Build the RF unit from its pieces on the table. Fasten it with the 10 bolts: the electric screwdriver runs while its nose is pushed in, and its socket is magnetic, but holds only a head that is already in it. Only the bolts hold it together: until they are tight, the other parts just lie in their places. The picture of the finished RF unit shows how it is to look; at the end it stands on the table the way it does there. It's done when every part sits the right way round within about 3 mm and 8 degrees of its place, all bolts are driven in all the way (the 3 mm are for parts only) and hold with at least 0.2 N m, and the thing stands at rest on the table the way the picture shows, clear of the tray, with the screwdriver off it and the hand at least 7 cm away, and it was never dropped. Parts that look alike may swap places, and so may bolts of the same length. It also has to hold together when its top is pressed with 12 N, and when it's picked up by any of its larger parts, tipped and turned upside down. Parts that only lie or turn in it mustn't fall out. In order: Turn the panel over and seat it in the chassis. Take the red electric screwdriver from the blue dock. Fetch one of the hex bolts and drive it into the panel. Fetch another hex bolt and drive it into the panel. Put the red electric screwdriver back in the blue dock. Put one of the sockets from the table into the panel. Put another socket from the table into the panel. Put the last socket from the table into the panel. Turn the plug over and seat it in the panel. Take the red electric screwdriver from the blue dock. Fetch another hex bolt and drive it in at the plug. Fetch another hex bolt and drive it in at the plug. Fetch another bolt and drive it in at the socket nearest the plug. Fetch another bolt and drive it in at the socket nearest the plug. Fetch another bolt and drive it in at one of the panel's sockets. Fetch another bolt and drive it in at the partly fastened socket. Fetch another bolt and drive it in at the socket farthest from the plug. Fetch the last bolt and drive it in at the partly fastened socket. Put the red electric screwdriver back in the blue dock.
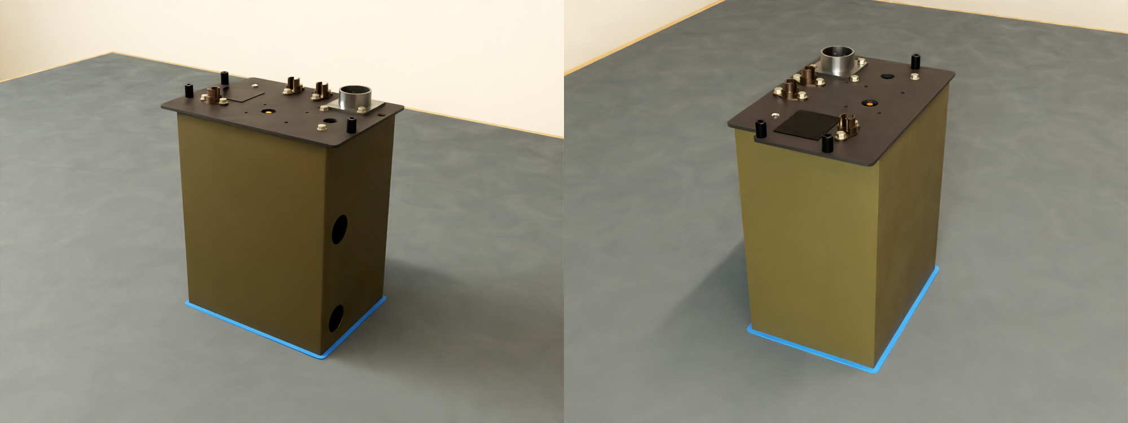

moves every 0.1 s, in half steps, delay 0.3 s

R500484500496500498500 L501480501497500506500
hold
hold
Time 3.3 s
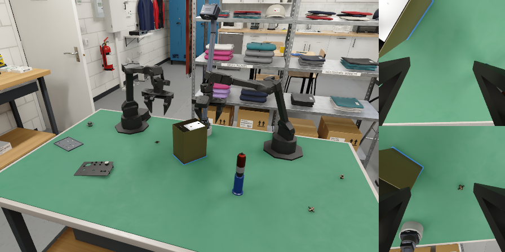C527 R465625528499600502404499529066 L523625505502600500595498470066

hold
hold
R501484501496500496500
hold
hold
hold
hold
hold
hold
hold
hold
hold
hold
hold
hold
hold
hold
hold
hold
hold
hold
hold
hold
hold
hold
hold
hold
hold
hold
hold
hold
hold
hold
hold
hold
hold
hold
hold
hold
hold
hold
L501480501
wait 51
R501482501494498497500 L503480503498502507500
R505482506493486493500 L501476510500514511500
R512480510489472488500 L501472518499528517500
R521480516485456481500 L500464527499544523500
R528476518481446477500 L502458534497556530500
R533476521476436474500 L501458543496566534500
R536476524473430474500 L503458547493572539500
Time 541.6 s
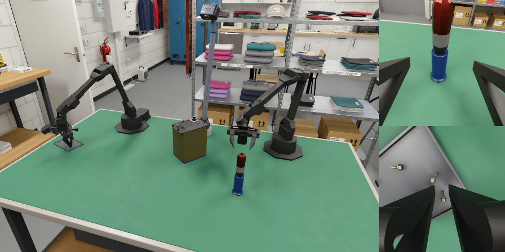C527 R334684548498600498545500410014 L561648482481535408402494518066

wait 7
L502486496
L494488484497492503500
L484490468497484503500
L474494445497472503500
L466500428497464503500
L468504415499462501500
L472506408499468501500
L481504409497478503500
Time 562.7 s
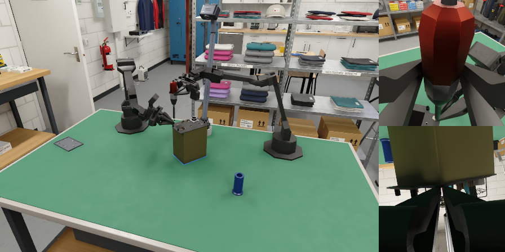C527 R482640530592532478524497597001 L481602527431535436430493571033

L517448492
L519452491
L519452488
L516450485
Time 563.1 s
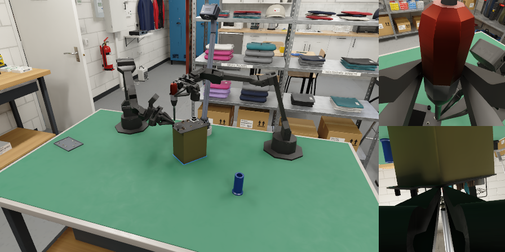C527 R482640530592532478524497597001 L481603527432535436430493571033

L513448482
L514446479
L513448485
L513452496
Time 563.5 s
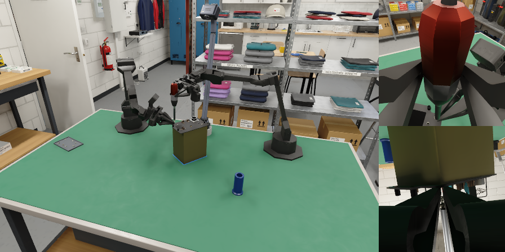C527 R482640530592532478524497597001 L481603527431534436430492571033

L513454502
hold
hold
hold
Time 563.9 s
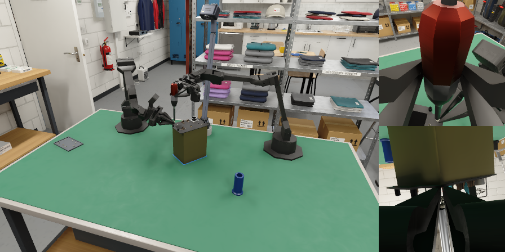C527 R482640530592532478524497597001 L481603526431534436430492571033

hold
hold
hold
hold
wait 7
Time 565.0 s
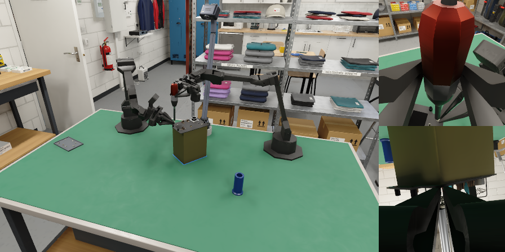C527 R482640530592532478524497597001 L482603526431534436430492571033

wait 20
L510450502
L506444500
L504442502
L500440508
L498442513
L496448520
L499448517
L507448505
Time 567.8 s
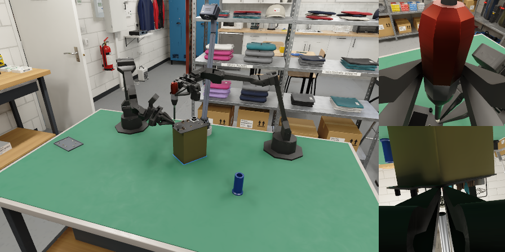C527 R482640530592532478524497597001 L482601526432534436430492570033

L512450495
L513450491
hold
hold
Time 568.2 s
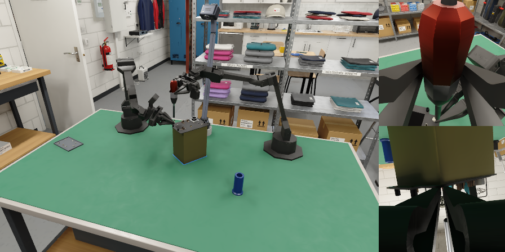C527 R482640530592532478524497597001 L481600528431534436430492571033

hold
L515450489
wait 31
L516448491
L520444492
L524440494
L527436494
hold
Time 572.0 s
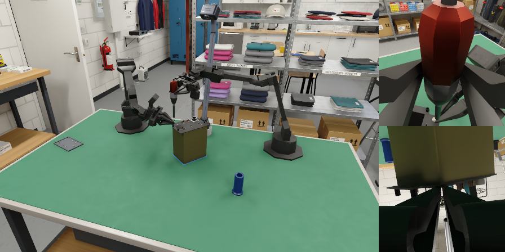C527 R482640530592532478524497597001 L481600527431534436430492571033

L521442497
L517448495
L517448489
L519446488
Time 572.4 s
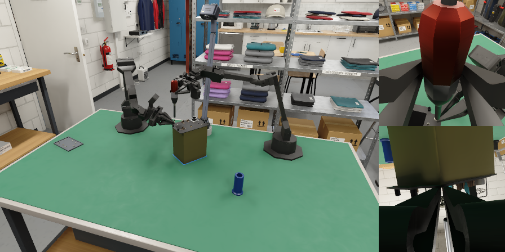C527 R482640530592532478524497597001 L482600527431534436430492571033

L520450487
L519448485
L516444482
L513438482
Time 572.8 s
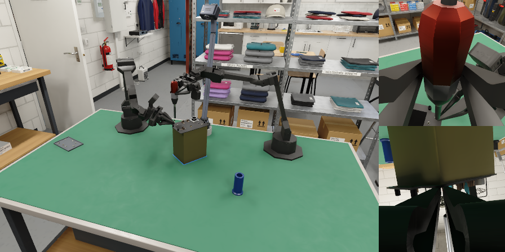C527 R482640530592532478524497597001 L482601527431535436430493571033

L514436479
L513436485
L514440495
L514442503
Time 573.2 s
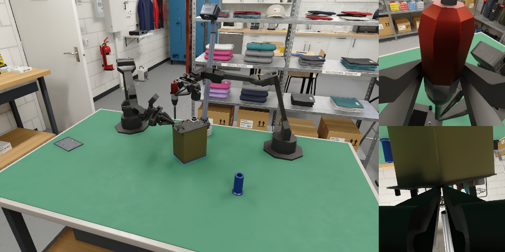C527 R482640530592532478524497597001 L482602526431535436430493571033

hold
hold
hold
hold
hold
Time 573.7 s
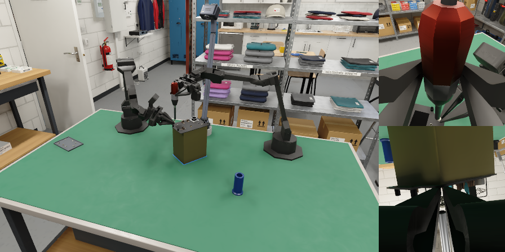C527 R482640530592532478524497597001 L482602526432535436430493571033

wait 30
L513442502
L513434496
L513424493
L508420500
L505418509
L499426514
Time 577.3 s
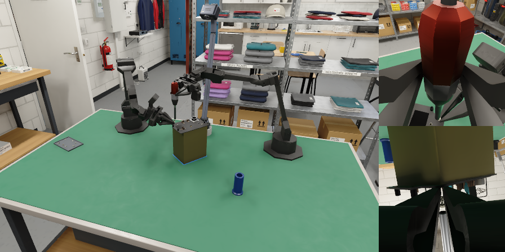C527 R482640530592532478524497597001 L482602526432535436430493571033

L496440520
L497452514
L501458501
L506458495
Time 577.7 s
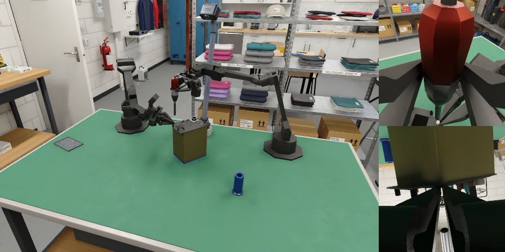C527 R482640530592532478524497597001 L482596526432534435429492570033

hold
L507460490
hold
hold
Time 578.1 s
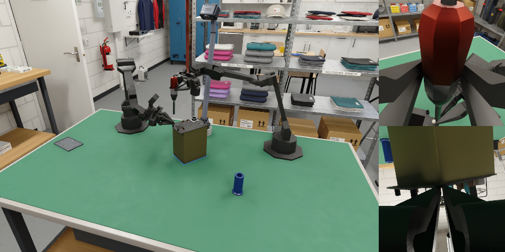C527 R482640530592531478524497597001 L481596528431534436430491571033

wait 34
L507460496
L507460499
L509462497
L511466498
L513468499
L514468498
L516462494
L516456488
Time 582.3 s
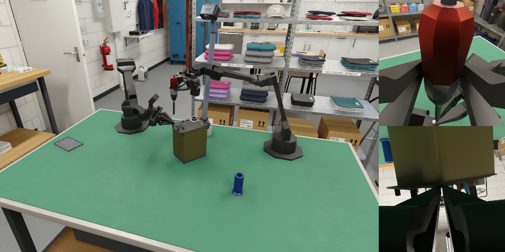C527 R482640530592531478524497597001 L481596528431534436430491571033

L517454489
L517452489
L519448491
L519446494
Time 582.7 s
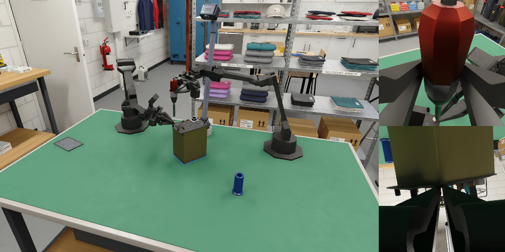C527 R482640530592531478524497597001 L481599528432535436430493571033

L519446494
L519446494
L519450494
L519452494
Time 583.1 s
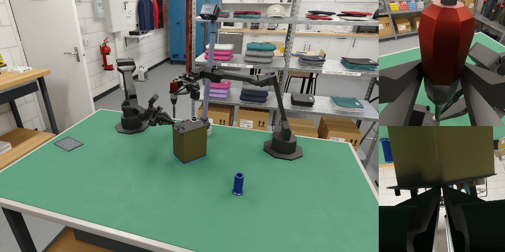C527 R482640530592531478524497597001 L481601528432535436430493571033

L516446488
L515438481
L515432478
L516434477
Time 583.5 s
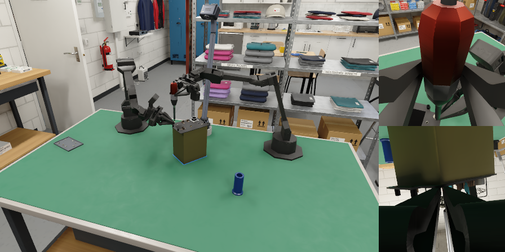C527 R482640530592531478524497597001 L481603528432535436430493571033

L517440486
L520446498
L520448504
hold
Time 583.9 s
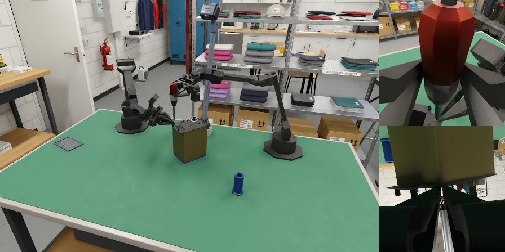C527 R482640530592531478524497597001 L481603526432535436430493571033

hold
hold
hold
hold
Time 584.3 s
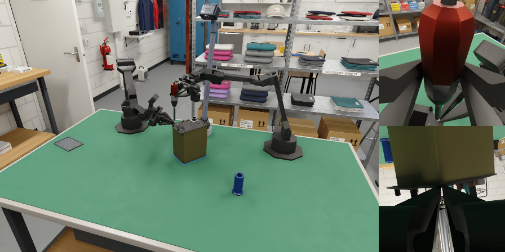C527 R482640530592531478524497597001 L482603526432534435429492570033

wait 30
L510442502
L507436502
L503432506
L501430510
L498438515
L496448520
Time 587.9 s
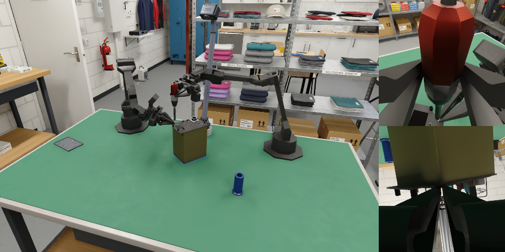C527 R482640530592531478524497597001 L482603526432535436430493571033

L500450511
L503452500
L507454493
hold
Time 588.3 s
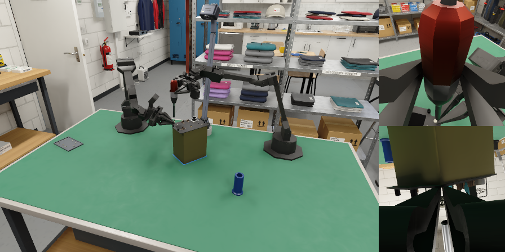C527 R482640530592531478524497597001 L481599527432534435429492570033

L507454490
hold
hold
hold
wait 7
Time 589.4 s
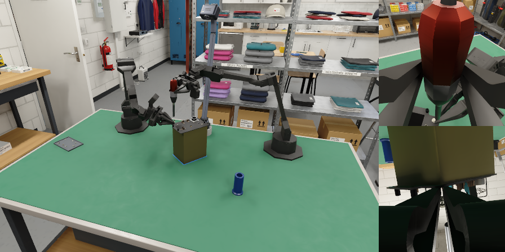C527 R482640530592531478524497597001 L481599528431534436430492571033

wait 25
L510458490
L512460492
L514460492
L516460494
L519456494
L520450492
hold
L520442495
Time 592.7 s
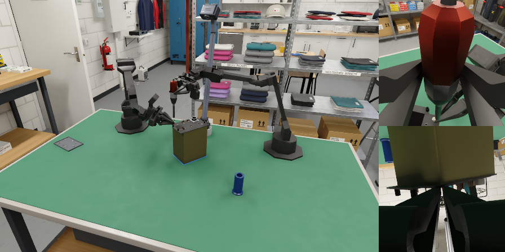C527 R482640530592531478524497597001 L481601528431535436430492571033

L517442495
L517444495
L517450495
L517454495
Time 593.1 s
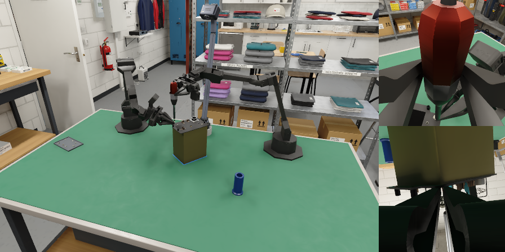C527 R482640530592531478524497597001 L481602527432535436430493571033

L517448489
L515440484
L515438481
L515438478
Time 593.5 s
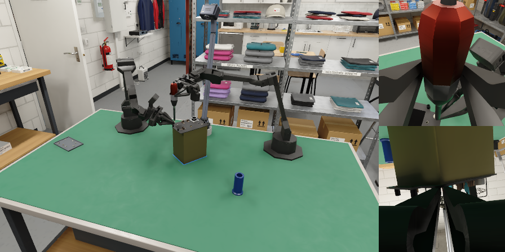C527 R482640530592531478524497597001 L481603527432535436430492571033

L517444486
L519452496
L518454502
hold
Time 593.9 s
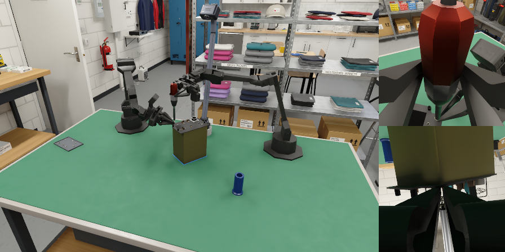C527 R482640530592531478524497597001 L481603526431535436430493571033

hold
L514454503
hold
hold
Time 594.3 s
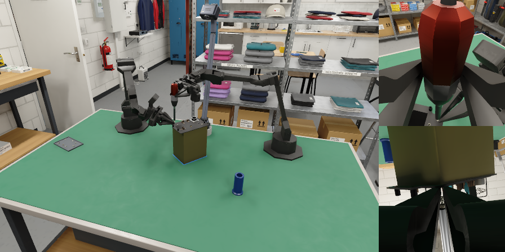C527 R482640530592531478524497597001 L482603526432534435430492571033

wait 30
L510448502
L506442500
L503438503
L500436508
L497440514
L495448518
L498450513
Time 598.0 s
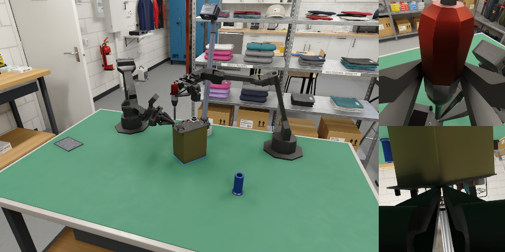C527 R482640530592531478524497597001 L482602526431534436430492571033

L506450500
hold
hold
L510452490
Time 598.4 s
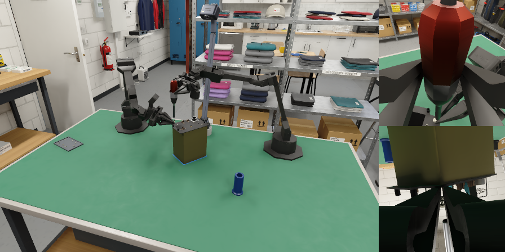C527 R482640530592531478524497597001 L481600527432534436430492570033

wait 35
L512454492
L514454495
L517454495
L520454495
L520452492
L520448487
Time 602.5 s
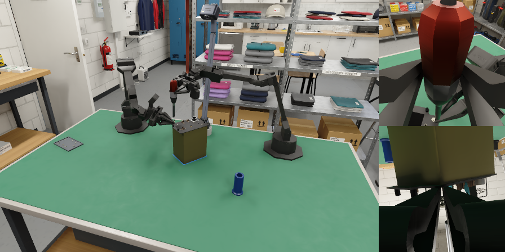C527 R482640530592531478524497597001 L481600528431534436430492571033

L519444485
L519444485
L517448486
L519454488
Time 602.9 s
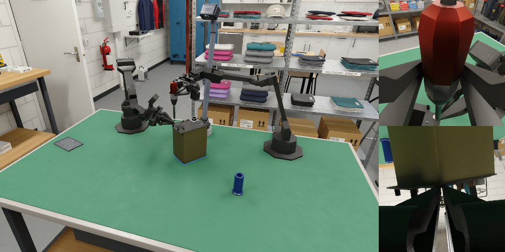C527 R482640530592531478524497597001 L481602528432535436430493571033

L516452488
L515448486
L513446482
L515444481
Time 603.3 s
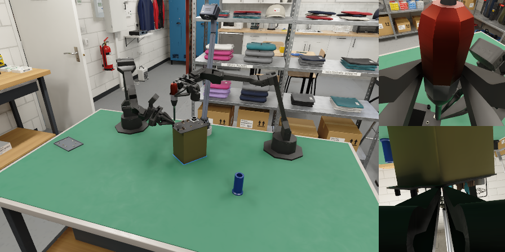C527 R482640530592531478524497597001 L481603527431535436430493571033

L515446486
L514448498
L514450503
hold
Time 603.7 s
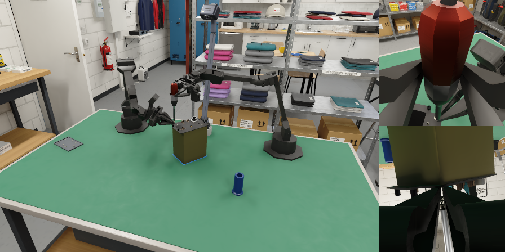C527 R482640530592531478524497597001 L481603526431534436430492571033

hold
hold
hold
hold
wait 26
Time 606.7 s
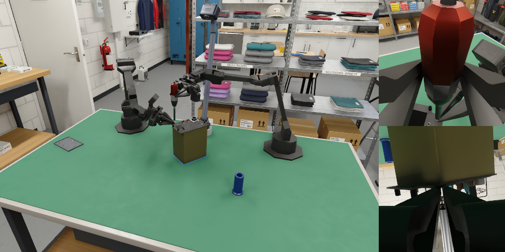C527 R482640530592531478524497597001 L482603526432534436430492571033

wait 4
L510446502
L506440500
L504438504
L501436510
L499440514
L499448517
L504448510
L510448499
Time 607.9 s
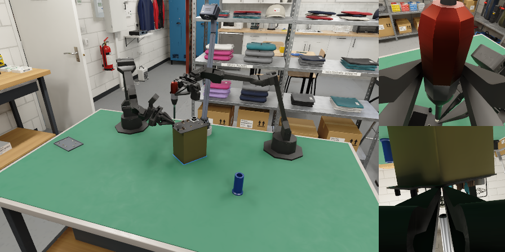C527 R482640530592531478524497597001 L482601526432534435429492570033

L512450492
hold
hold
hold
hold
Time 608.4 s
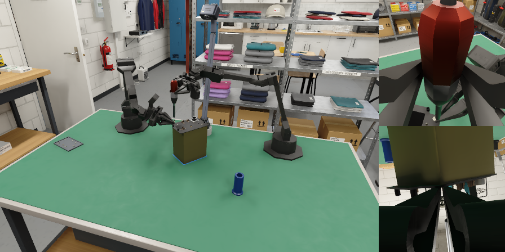C527 R482640530592531478524497597001 L481600528431534436430492571033

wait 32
L513452491
L513456493
L516456494
L519454494
L519452494
L517448495
L516446491
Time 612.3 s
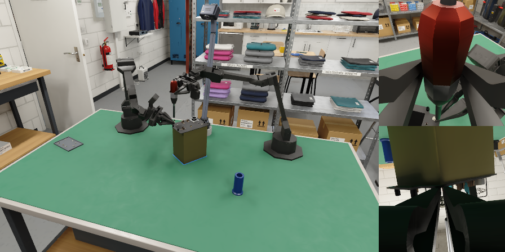C527 R482640530592531478524497597001 L481601528431535436430492571033

L517444486
L516450485
L518452484
L516450482
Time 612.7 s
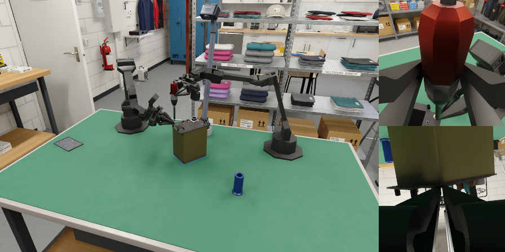C527 R482640530592531478524497597001 L481603528432535436430493571033

L515448481
L515446481
L516444479
L515446489
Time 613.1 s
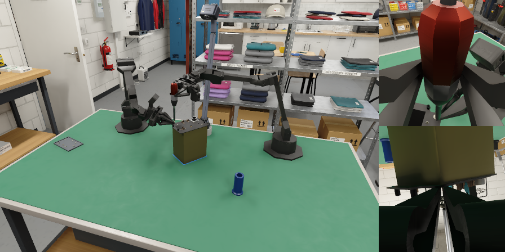C527 R482640530592531478524497597001 L481603527431534436430492571033

L514452501
L514452503
hold
hold
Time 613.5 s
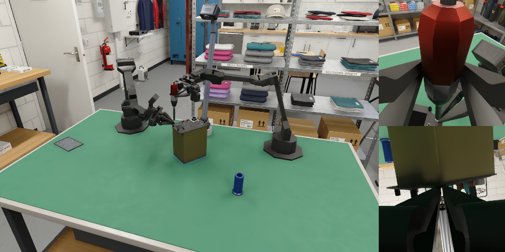C527 R482640530592531478524497597001 L481603526431534436430492571033

hold
hold
hold
hold
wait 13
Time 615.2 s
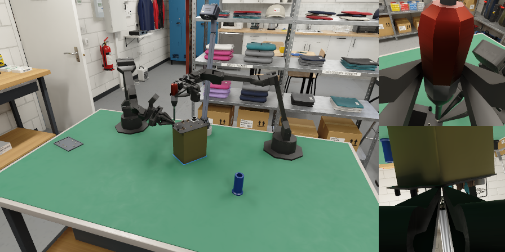C527 R482640530592531478524497597001 L482603526432534436430492571033

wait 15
L510450502
L506444500
L504440502
L501438507
L500440511
L498446515
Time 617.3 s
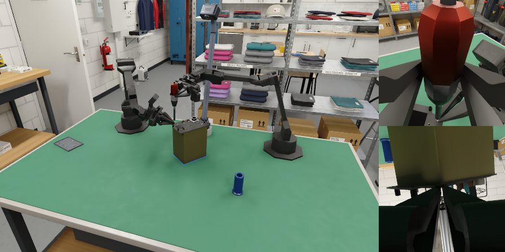C527 R482640530592531478524497597001 L482603526432534436430492571033

L498448515
L503450506
L506452497
L507454493
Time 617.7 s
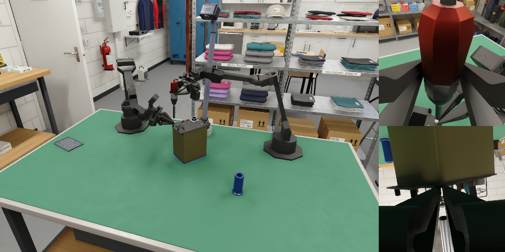C527 R482640530592531478524497597001 L481601526432534435429492570033

hold
hold
hold
hold
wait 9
